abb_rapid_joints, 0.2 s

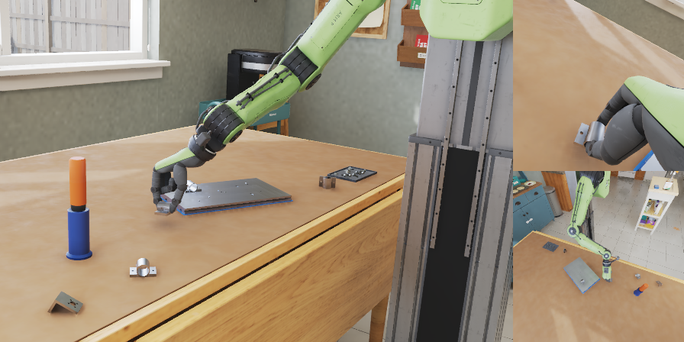R joints -15 40 86 -59 99, 367 -514 45, 21 3 -98, 17 -99 1, 5, tips 16 32 124, 16 60 126, 7 45 63, -10 43 56. Torso joints 818. Base. Camera 1346 330 466, -82 -52 -25, -54 84 5
MoveAbsJ [-14.7,39.8,85.6,-58.7,99.3], vmax, fine, tool0;
g_MoveTo 5.3;
Set_thumb [15.8,32.2,123.9];
Set_index [16.2,60.1,125.6];
Set_middle [6.8,44.9,63.1];
Set_ring [-10.1,42.8,55.7];
Set_torso [818.1];
Set_base [0.0,0.0,0.0];

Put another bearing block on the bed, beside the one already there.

MoveAbsJ [-20.6,43.1,88.5,-61.0,110.2], vmax, fine, tool0;
g_MoveTo 0.0;
Set_thumb [16.2,44.3,120.6];
Set_index [18.3,44.9,120.3];
Set_middle [6.7,44.6,63.2];
Set_ring [-10.1,42.6,56.0];
Set_base [0.1,0.0,0.0];
